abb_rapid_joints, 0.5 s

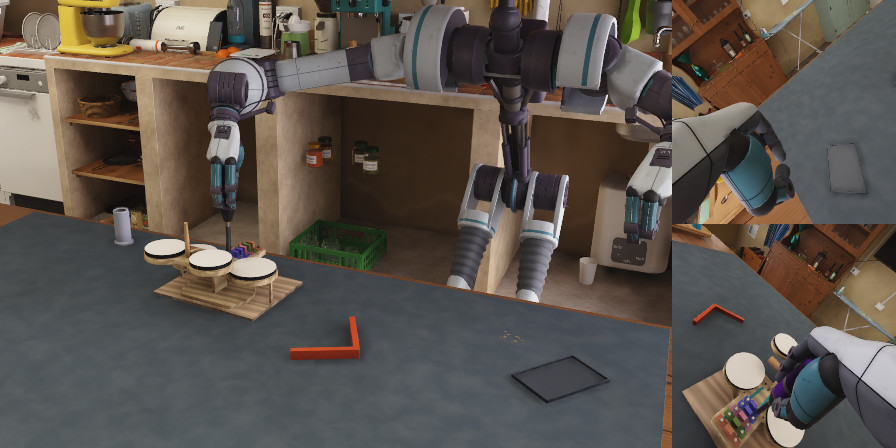R joints 38 77 -6 115 75 -59 7, 652 -456 963, 5 2 -100, 94 34 6, 24, tips 22 37 152, 33 80 154, 8 82 154. L joints 68 67 -23 115 65 -80 24, 690 400 1036, 0 0 -100, -99 17 0, 0, tips 24 -44 134, 27 -72 135, 9 -54 93. Torso joints 420. Base. Camera 2017 472 1547, -84 -41 -37, -44 90 0
T_ROB_R: MoveAbsJ [38.4,76.8,-5.9,114.7,75.5,-59.1,6.6], vmax, fine, tool0;
T_ROB_R: g_MoveTo 24.2;
T_ROB_R: Set_thumb [21.7,36.6,152.5];
T_ROB_R: Set_index [33.3,80.0,154.1];
T_ROB_R: Set_middle [8.4,82.2,153.6];
T_ROB_L: MoveAbsJ [67.5,67.1,-22.9,115.2,65.5,-79.6,23.5], vmax, fine, tool0;
T_ROB_L: g_MoveTo 0.0;
T_ROB_L: Set_thumb [24.5,-44.0,133.5];
T_ROB_L: Set_index [27.0,-72.2,135.4];
T_ROB_L: Set_middle [8.7,-54.3,92.5];
Set_torso [419.7];
Set_base [0.0,0.0,0.0];

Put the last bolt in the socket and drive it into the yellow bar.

T_ROB_R: MoveAbsJ [39.6,76.3,-6.6,114.5,75.2,-59.8,6.6], vmax, fine, tool0;
T_ROB_R: g_MoveTo 9.5;
T_ROB_R: Set_thumb [22.6,64.3,142.6];
T_ROB_R: Set_index [31.7,70.0,151.2];
T_ROB_R: Set_middle [8.1,65.9,146.7];
T_ROB_L: MoveAbsJ [67.5,67.2,-22.8,115.3,65.5,-79.6,23.5], vmax, fine, tool0;
T_ROB_L: Set_thumb [24.7,-44.4,132.8];
T_ROB_L: Set_index [27.0,-71.6,135.2];
T_ROB_L: Set_middle [8.7,-54.3,92.6];
Set_base [-0.1,0.0,0.0];
